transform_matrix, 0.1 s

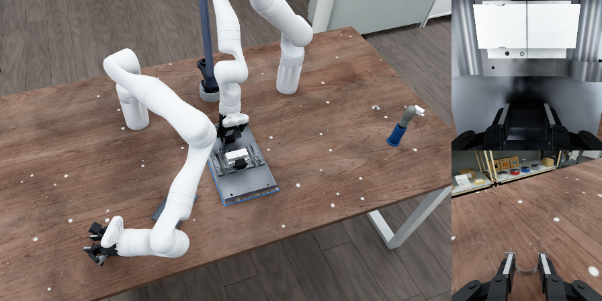R 563 -549 49, -47 -70 -53, -83 56 0, 30. L 284 -19 42, 0 0 -100, -2 -100 0, 38. Camera 1131 -337 1096, -58 21 -78, 32 95 1
right matrix: -0.297 -0.831 -0.471 0.563 -0.441 0.557 -0.704 -0.549 0.847 -0.002 -0.532 0.049; gripper: 0.030
left matrix: 1.000 -0.017 0.002 0.284 -0.017 -1.000 0.000 -0.019 0.002 0.000 -1.000 0.042; gripper: 0.038

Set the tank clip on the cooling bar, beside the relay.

right matrix: -0.291 -0.835 -0.466 0.562 -0.448 0.550 -0.705 -0.548 0.845 0.003 -0.534 0.049; gripper: 0.020
left matrix: 1.000 -0.017 0.003 0.284 -0.017 -1.000 -0.002 -0.018 0.003 0.002 -1.000 0.041; gripper: 0.053
